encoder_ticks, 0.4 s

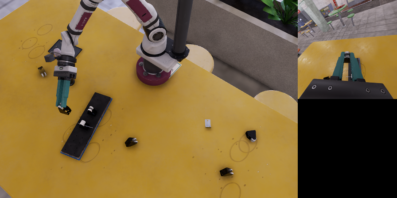R joints 33 23 121 76 60 56, 464 -73 990, 75 45 -48, 24 -87 -44, 17. Camera 673 495 1875, -41 -32 -85, -62 79 0
2426,2308,3425,2911,2736,2681,17

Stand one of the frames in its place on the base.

2355,2455,3488,3186,2714,2295,0
